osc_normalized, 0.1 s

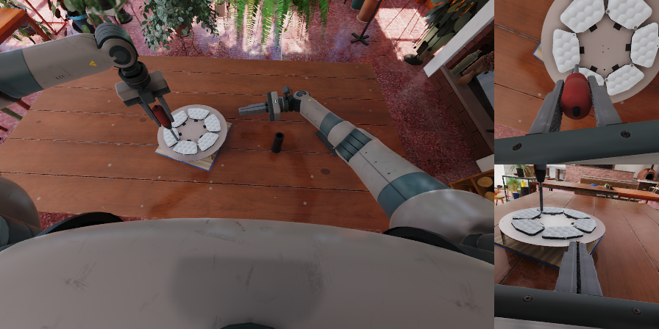R 675 53 96, -10 98 -18, 100 9 -4, 2. L 523 321 203, 0 0 -100, 49 -87 0, 36. Base. Camera 118 5 709, 43 2 -90, 5 -100 0

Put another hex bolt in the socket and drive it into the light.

[0.000, 0.000, 0.000, 0.000, 0.000, 0.000, 1.00, 0.000, 0.000, 0.000, 0.000, 0.000, 0.000, 1.00, 0.000, 0.000, 0.000]
